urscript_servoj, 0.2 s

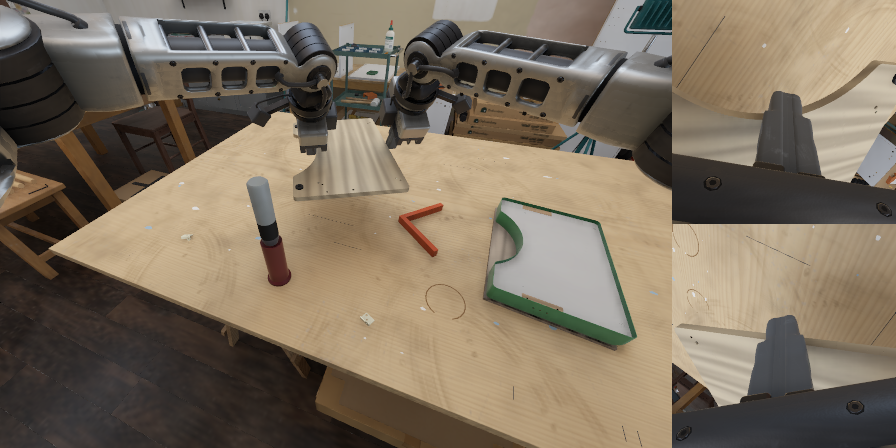R joints 99 16 -94 61 -100 67 127, 662 -78 196, 52 10 -85, -83 -17 -53, 0. L joints 106 16 -105 72 -102 73 162, 626 93 194, 51 11 -85, 83 19 53, 0. Torso joints 318. Base. Head 4 42. Camera 124 6 438, 74 5 -67, 7 -100 0
servoj([1.7303, 0.2862, -1.6402, 1.0729, -1.7500, 1.1667, 2.2150]) # right
rq_move(255) # right
servoj([1.8586, 0.2840, -1.8379, 1.2576, -1.7723, 1.2759, 2.8199]) # left
rq_move(255) # left
set_torso([0.318])
set_base([0.000, 0.000, 0.0000])
set_head([0.0692, 0.7322])

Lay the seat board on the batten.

servoj([1.7256, 0.2785, -1.6250, 1.0861, -1.7297, 1.1495, 2.2073]) # right
servoj([1.8568, 0.2785, -1.8221, 1.2641, -1.7656, 1.2478, 2.8155]) # left
set_base([0.000, 0.000, -0.0003])
set_head([0.0669, 0.7327])
